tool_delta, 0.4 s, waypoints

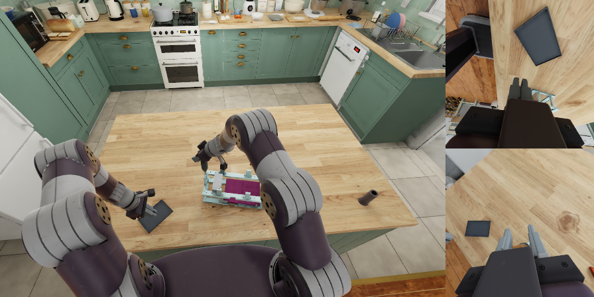R -114 700 546, -55 77 33, 52 1 85, 35. L -303 809 318, 33 94 3, -9 0 100, 6. Base. Camera 962, 0 76 65, 100 0 0

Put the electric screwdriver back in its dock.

R531531462500500500490 L500500500500500500502 B500500500
